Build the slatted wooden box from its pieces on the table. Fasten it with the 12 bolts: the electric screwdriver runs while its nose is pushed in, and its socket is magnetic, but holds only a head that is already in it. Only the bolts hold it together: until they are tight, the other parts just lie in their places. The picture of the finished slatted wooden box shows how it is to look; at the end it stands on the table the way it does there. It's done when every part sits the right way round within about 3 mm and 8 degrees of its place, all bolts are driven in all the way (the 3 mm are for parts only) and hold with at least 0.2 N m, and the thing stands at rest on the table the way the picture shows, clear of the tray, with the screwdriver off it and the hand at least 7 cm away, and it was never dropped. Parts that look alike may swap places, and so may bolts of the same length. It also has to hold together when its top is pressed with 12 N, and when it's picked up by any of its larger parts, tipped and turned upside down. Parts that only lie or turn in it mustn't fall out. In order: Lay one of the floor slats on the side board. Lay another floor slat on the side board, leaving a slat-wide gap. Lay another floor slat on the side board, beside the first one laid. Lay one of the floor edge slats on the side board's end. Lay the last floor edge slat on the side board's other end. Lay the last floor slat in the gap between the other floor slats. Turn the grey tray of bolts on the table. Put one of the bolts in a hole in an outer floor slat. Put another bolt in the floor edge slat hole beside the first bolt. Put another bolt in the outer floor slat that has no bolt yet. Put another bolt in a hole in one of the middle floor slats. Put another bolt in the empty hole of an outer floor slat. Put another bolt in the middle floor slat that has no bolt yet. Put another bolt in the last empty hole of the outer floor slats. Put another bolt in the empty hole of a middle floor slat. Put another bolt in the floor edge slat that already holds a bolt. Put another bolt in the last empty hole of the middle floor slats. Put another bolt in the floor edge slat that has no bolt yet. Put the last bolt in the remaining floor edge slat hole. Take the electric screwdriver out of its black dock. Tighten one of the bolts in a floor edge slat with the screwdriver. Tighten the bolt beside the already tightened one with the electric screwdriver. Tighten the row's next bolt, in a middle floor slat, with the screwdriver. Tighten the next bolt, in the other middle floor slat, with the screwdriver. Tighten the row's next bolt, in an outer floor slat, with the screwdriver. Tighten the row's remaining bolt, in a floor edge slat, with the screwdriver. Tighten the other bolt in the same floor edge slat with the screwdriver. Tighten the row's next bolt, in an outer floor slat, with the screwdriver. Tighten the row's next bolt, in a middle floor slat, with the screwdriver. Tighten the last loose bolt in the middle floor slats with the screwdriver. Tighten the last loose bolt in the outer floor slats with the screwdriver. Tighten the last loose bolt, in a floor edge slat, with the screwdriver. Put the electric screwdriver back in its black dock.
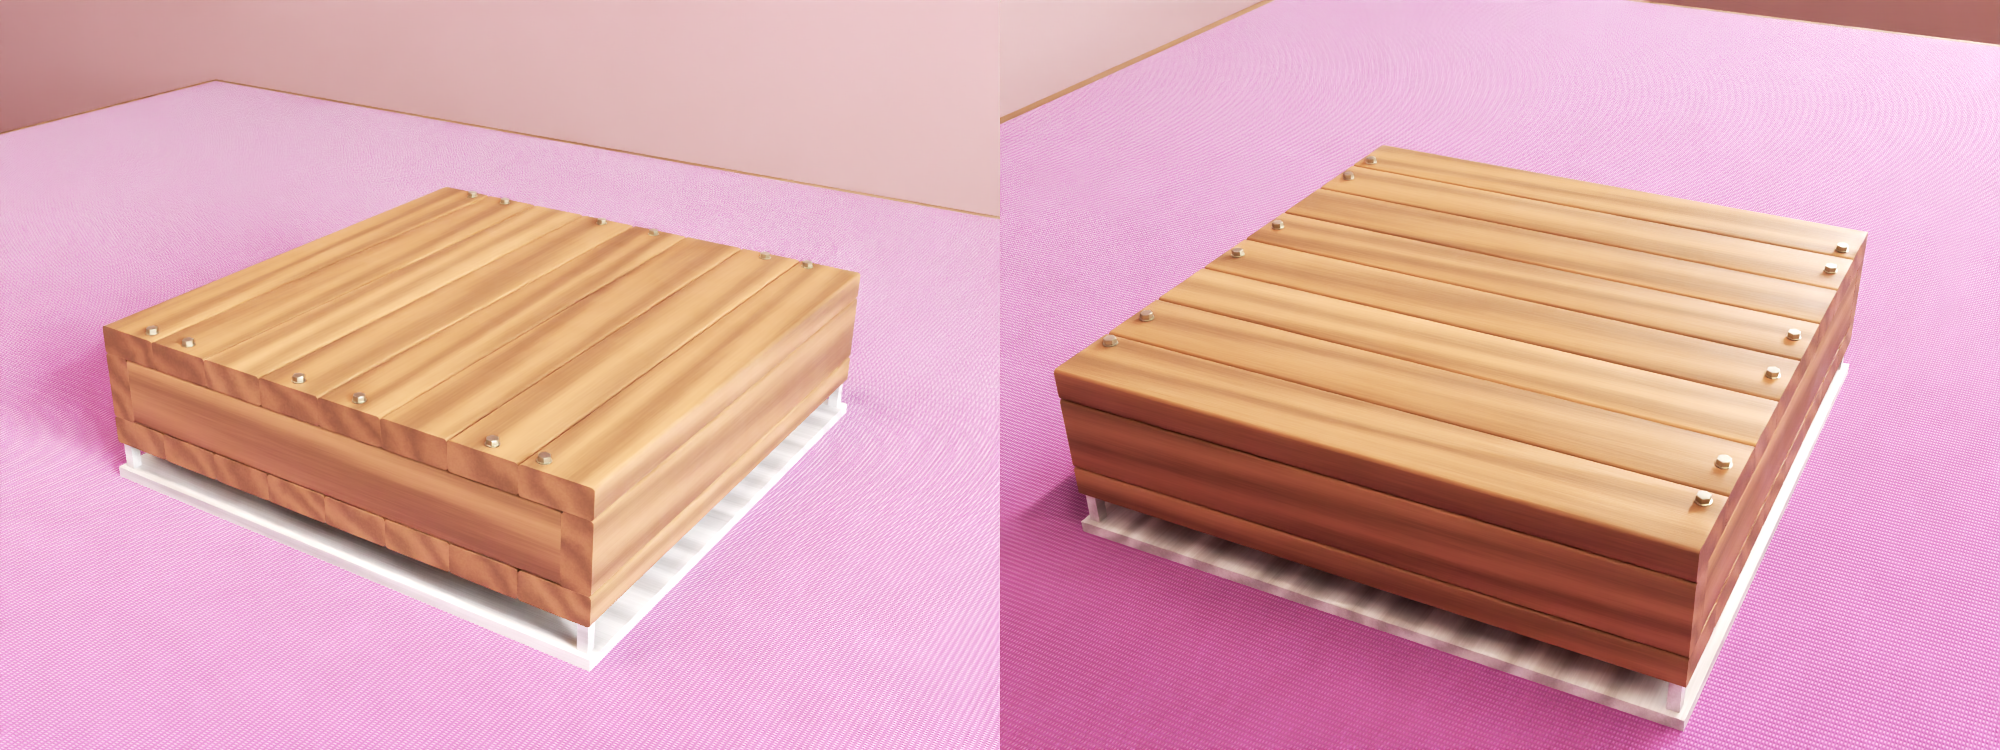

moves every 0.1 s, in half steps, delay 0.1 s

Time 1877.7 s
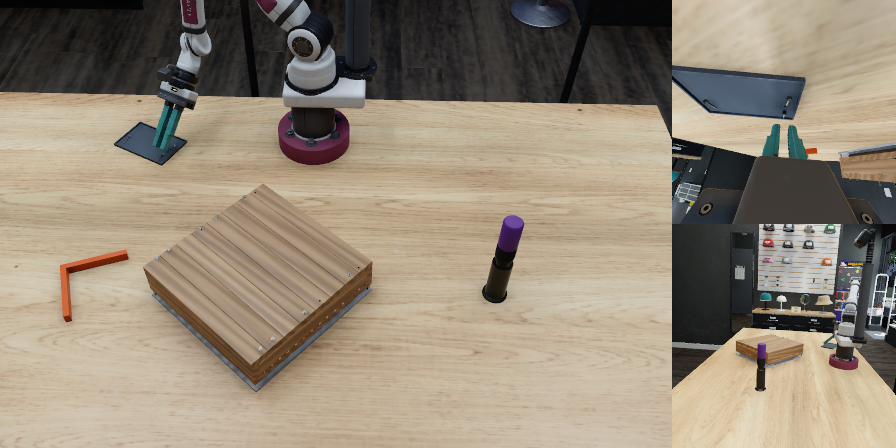C548 R394763546464571439586500448011

R500500500
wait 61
R500502500
R498510500500502500500
R498518498
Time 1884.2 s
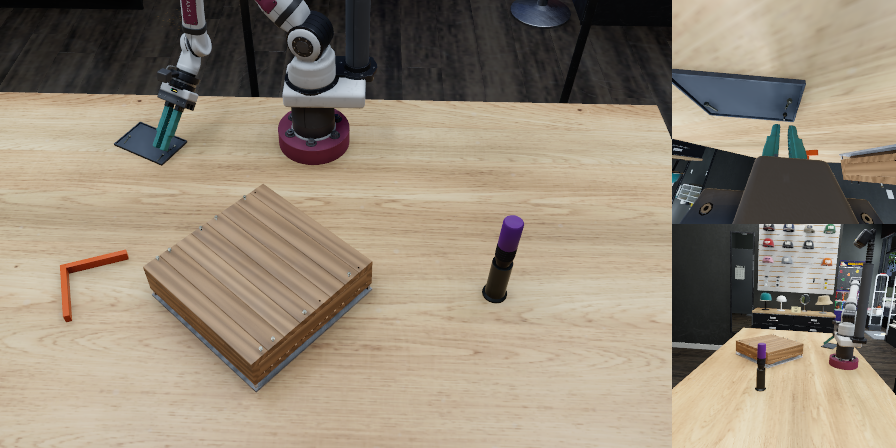C548 R394763546463571440586500448011

R498520498
R498516500
R500508500500498500500
R500502500
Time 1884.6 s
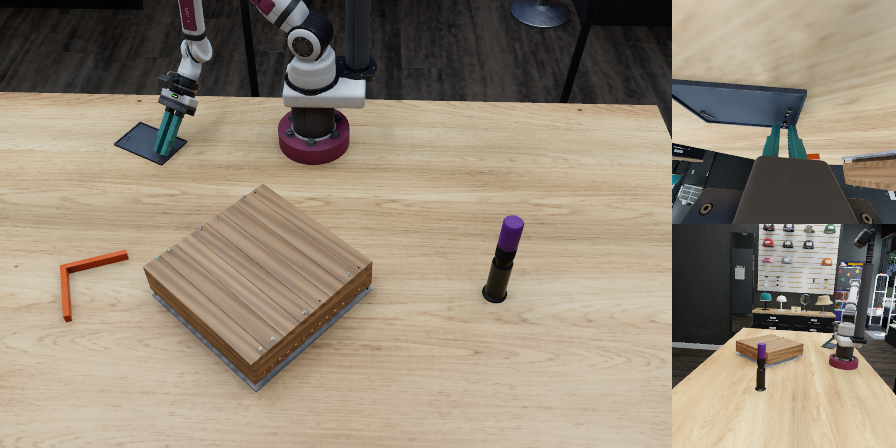C548 R394767546463571440585500448011

R500500500500498498500
R500500500500496498500
R498500500500496500500
R498500500500496500500
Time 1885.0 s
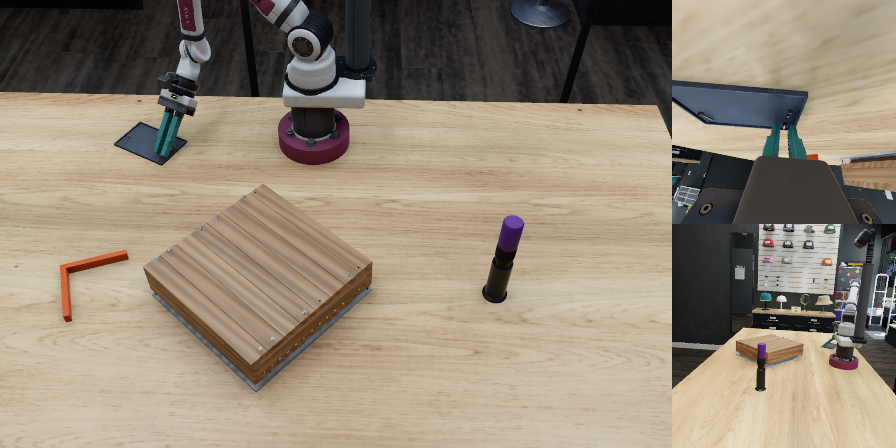C548 R394767546465571439586499449011

R500500500500496500500
hold
R500500502500496500500
hold
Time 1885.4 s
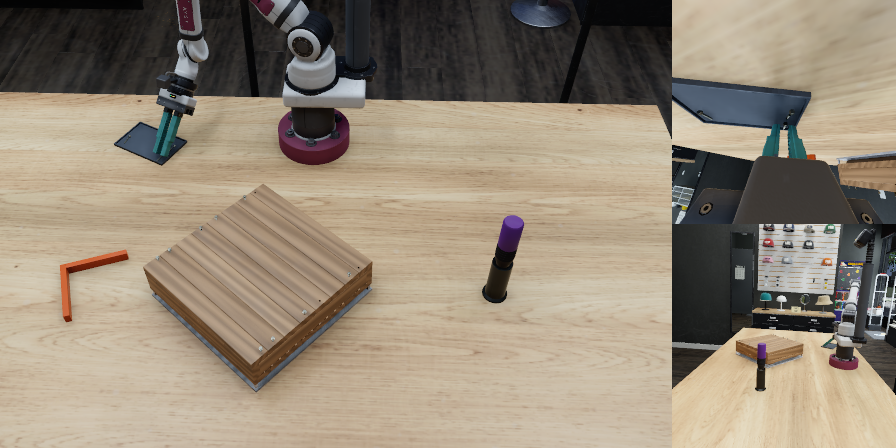C548 R393767546466571438588500452011

R498500500500496500500
R498500500
R500500502500496500500
hold
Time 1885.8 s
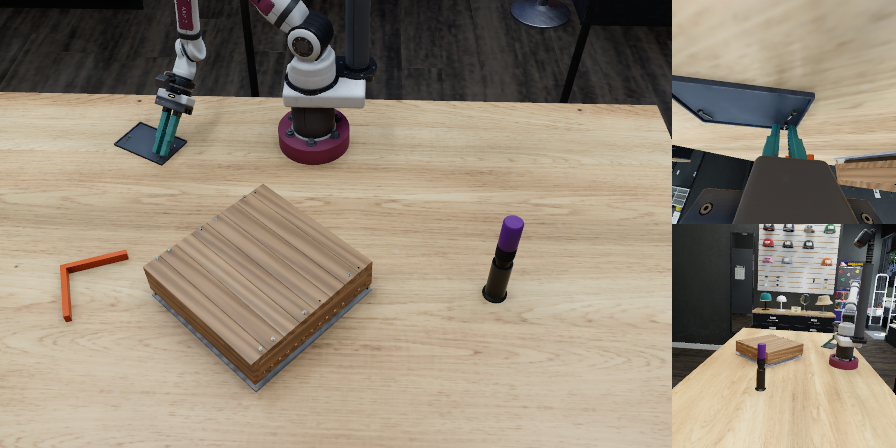C548 R393767546468571437589500454011

R500500500500498500500
R500500500500496500500
R500502500
R500504500
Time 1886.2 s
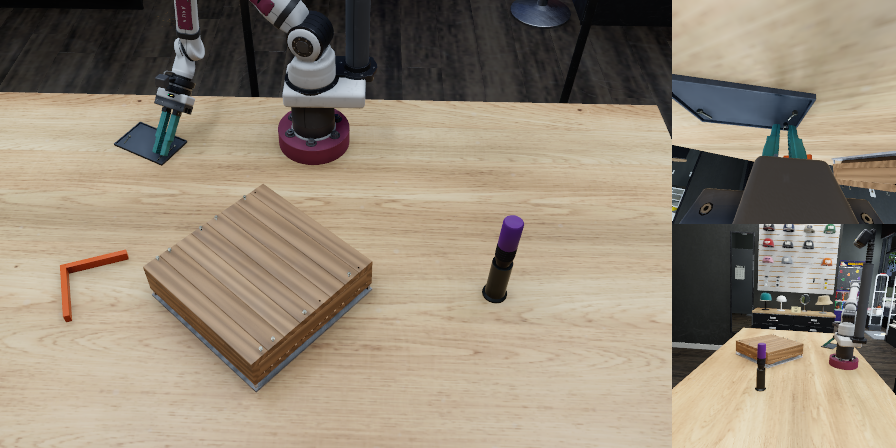C548 R393767546470571437590500457011

R500504500
hold
hold
R500500500500500500489
hold
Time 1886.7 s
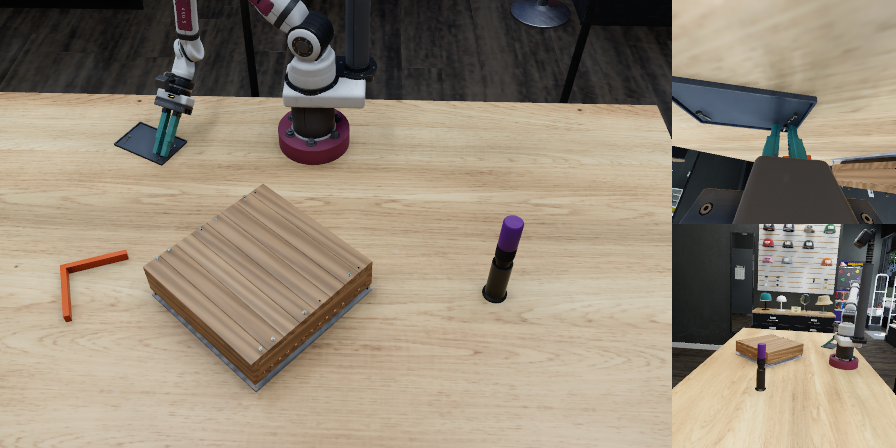C548 R393768546470571436590500457011

hold
hold
hold
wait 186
R500490500
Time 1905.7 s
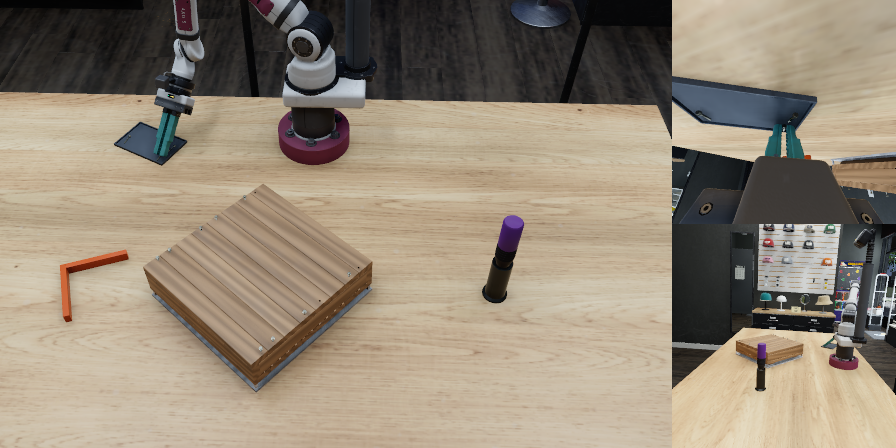C548 R393768546470571436590500457006

R500476498
R510460488503490507500
R528448470508474514500
R541446452511460520500
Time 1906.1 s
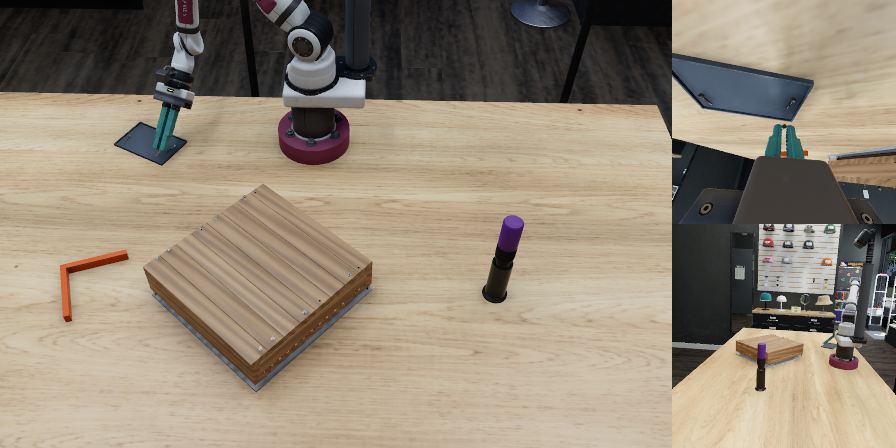C548 R395761544471572437592504461006

R549452440512450524500
R552460434511446528500
R554466434509444528500
R556470435509444528500
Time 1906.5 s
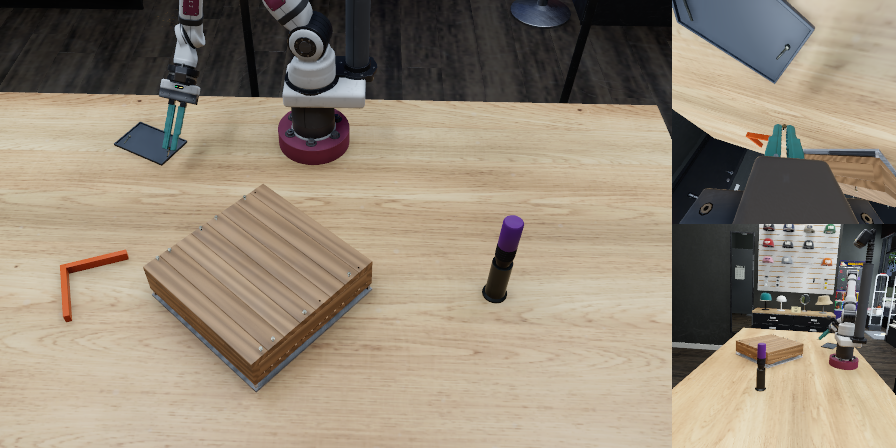C548 R405752532480573435597524497006

R556472435509444528500
R556474435507446530500
R554476434505444529500
R554478434505444529500
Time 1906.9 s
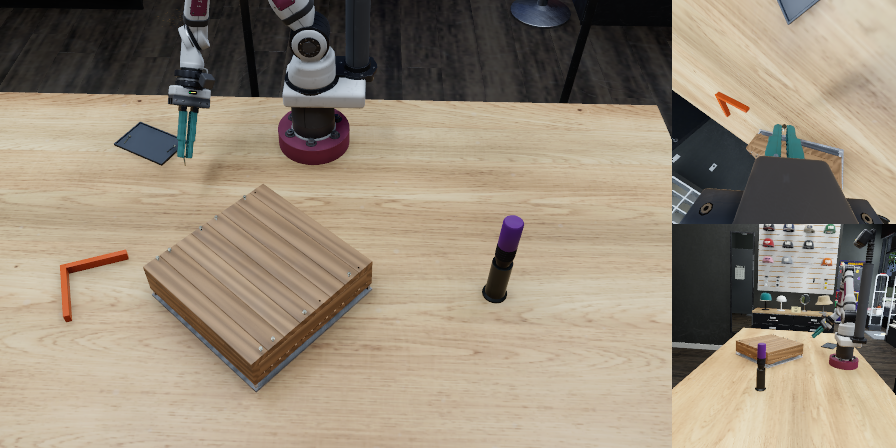C548 R417746518490575435583543537006

R556480435503444531500
R556482435501444531500
R554482436501444529500
R554482436501444531500
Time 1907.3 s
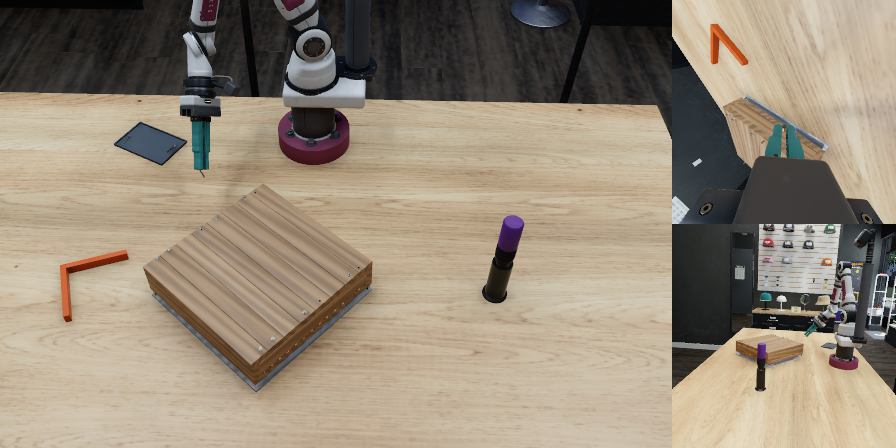C548 R429741504499576435549556566006

R554482436499444530500
R554484436497446530500
R554484436497446530500
R554486438495444530500
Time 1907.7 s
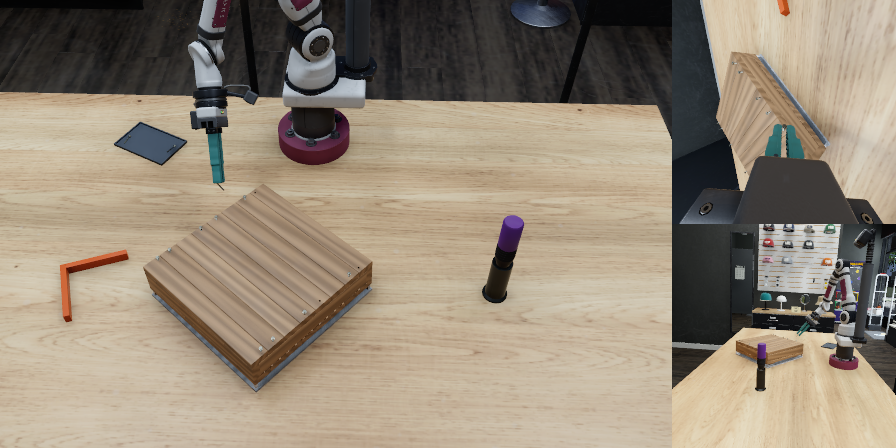C548 R440738490507578437506562578006

R552486436493444529500
R550488436493444529500
R550490436492444531500
R550490438491446531500
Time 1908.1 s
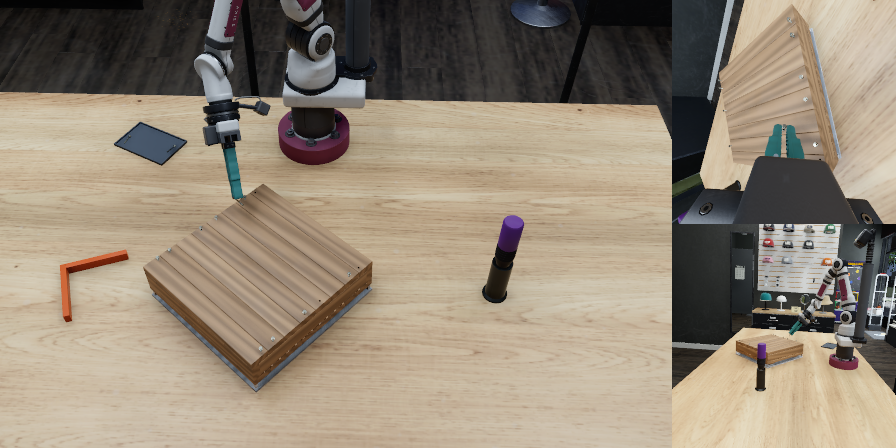C548 R451735477515578439461561569006

R552490436489446529500
R550490436489446529500
R550492436489446529500
R550492436487446528500
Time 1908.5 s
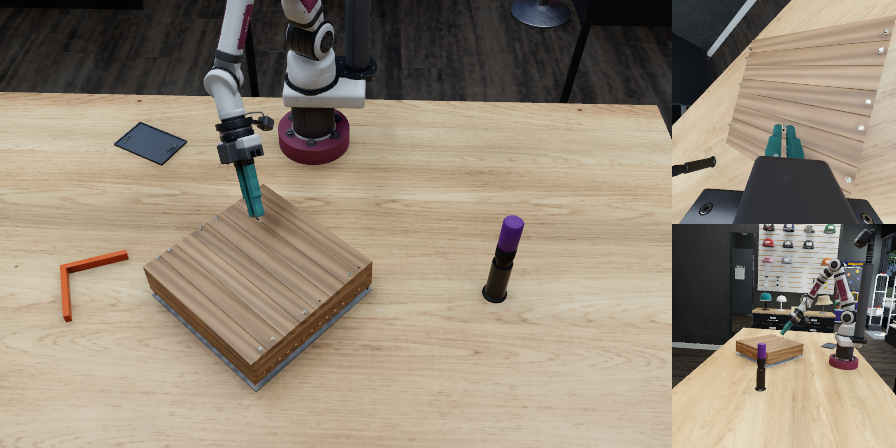C548 R462734463521578442425551542006

R550492436485444528500
R550496436485444528500
R550498436483446527500
R550498436481446525500
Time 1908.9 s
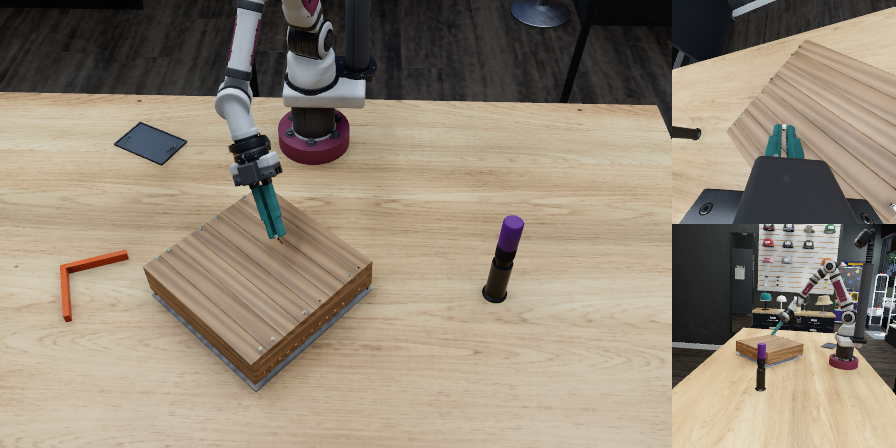C548 R472733449528578445406535503006

R548500435481446525500
R548506433481446525500
R551512432479448525500
R545520439480454523500
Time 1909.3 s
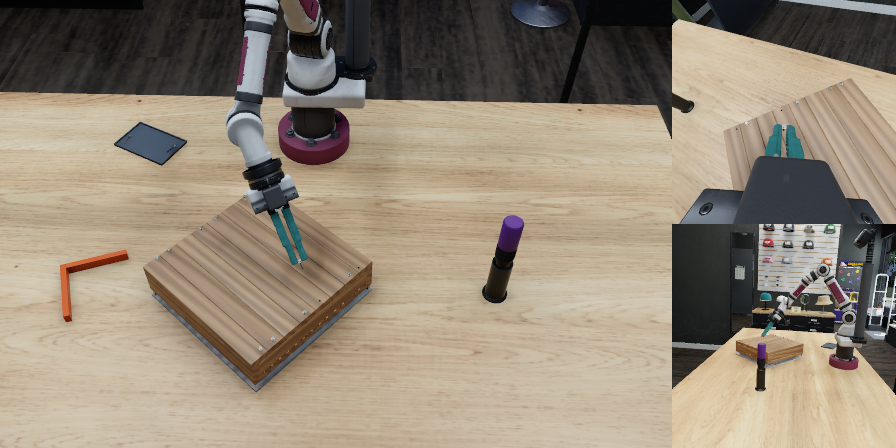C548 R483734435535578448409515461006

R535528453483462517500
R524530470488476510500
R511526486493490505500
R503518494
